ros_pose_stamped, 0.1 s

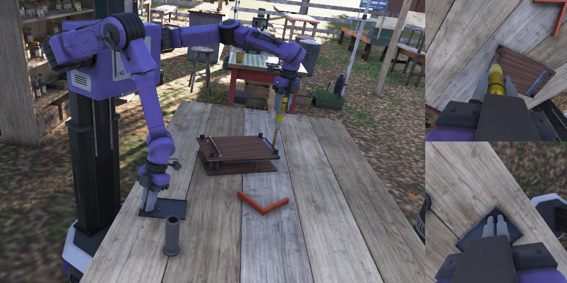R 451 -261 23, -1 -26 -97, -100 3 0, 9. L 639 297 263, 1 -1 -100, -48 -88 0, 34. Base. Camera 1014 -883 685, -44 78 -45, 84 53 10
right_pose: {position: {x: 0.4505, y: -0.2612, z: 0.0229}, orientation: {x: 0.691, y: -0.710, z: 0.092, w: 0.094}}
right_gripper: {position: 0.0090}
left_pose: {position: {x: 0.6391, y: 0.2974, z: 0.2634}, orientation: {x: 0.968, y: -0.249, z: 0.005, w: 0.002}}
left_gripper: {position: 0.0336}
base: {forward: 0.0000, left: 0.0000, turn_left: 0.000}

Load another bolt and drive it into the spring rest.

right_pose: {position: {x: 0.4505, y: -0.2612, z: 0.0231}, orientation: {x: 0.691, y: -0.710, z: 0.092, w: 0.094}}
right_gripper: {position: 0.0095}
left_pose: {position: {x: 0.6387, y: 0.2976, z: 0.2638}, orientation: {x: 0.968, y: -0.249, z: 0.003, w: 0.002}}
left_gripper: {position: 0.0004}
